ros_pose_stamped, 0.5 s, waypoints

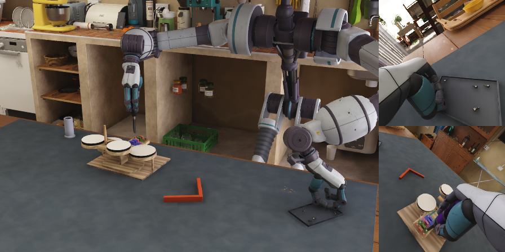R 609 -458 974, -1 0 -100, 94 34 -1, 25, tips 21 36 153, 33 81 154, 9 82 154. L 685 330 761, 3 3 -100, 7 -100 -3, 0, tips 24 -50 133, 28 -66 135, 9 -55 87. Base. Camera 2017 472 1547, -84 -41 -37, -44 90 0
right_pose: {position: {x: 0.6093, y: -0.4583, z: 0.9741}, orientation: {x: -0.575, y: -0.818, z: 0.005, w: 0.003}}
right_gripper: {position: 0.0249}
right_thumb: {thumb_x: 0.0212, thumb_y: 0.0361, thumb_z: 0.1526}
right_index: {index_x: 0.0333, index_y: 0.0808, index_z: 0.1543}
right_middle: {middle_x: 0.0088, middle_y: 0.0818, middle_z: 0.1536}
left_pose: {position: {x: 0.6849, y: 0.3302, z: 0.7614}, orientation: {x: -0.999, y: -0.034, z: -0.016, w: 0.015}}
left_gripper: {position: 0.0000}
left_thumb: {thumb_x: 0.0238, thumb_y: -0.0497, thumb_z: 0.1325}
left_index: {index_x: 0.0277, index_y: -0.0661, index_z: 0.1349}
left_middle: {middle_x: 0.0089, middle_y: -0.0546, middle_z: 0.0872}
base: {forward: 0.0000, left: 0.0000, turn_left: 0.000}

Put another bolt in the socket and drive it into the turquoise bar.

right_pose: {position: {x: 0.6093, y: -0.4580, z: 0.9752}, orientation: {x: -0.576, y: -0.818, z: 0.004, w: 0.003}}
right_gripper: {position: 0.0101}
right_thumb: {thumb_x: 0.0225, thumb_y: 0.0640, thumb_z: 0.1427}
right_index: {index_x: 0.0315, index_y: 0.0699, index_z: 0.1513}
right_middle: {middle_x: 0.0083, middle_y: 0.0667, middle_z: 0.1476}
left_pose: {position: {x: 0.6856, y: 0.3307, z: 0.7688}, orientation: {x: -0.999, y: -0.034, z: -0.016, w: 0.014}}
left_thumb: {thumb_x: 0.0247, thumb_y: -0.0519, thumb_z: 0.1318}
left_index: {index_x: 0.0277, index_y: -0.0641, index_z: 0.1349}
left_middle: {middle_x: 0.0089, middle_y: -0.0547, middle_z: 0.0847}
base: {forward: -0.0002, left: 0.0000, turn_left: 0.000}
